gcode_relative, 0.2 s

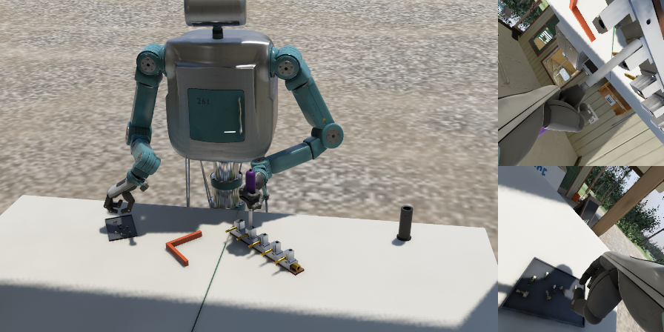R 330 -315 805, 0 -5 -100, 15 -99 5, 2, tips 18 35 106, 18 60 108, 6 44 74. L 412 197 928, 81 59 -4, -59 80 -10, 0, tips 35 -64 103, 20 -37 68, 6 -37 66. Base. Camera 2022 437 1841, -89 -15 -43, -16 99 -2

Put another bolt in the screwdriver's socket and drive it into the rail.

T1 G91 G1 X0.0 Y0.0 Z0.0 A0.0 B0.0 C0.0 S1.5
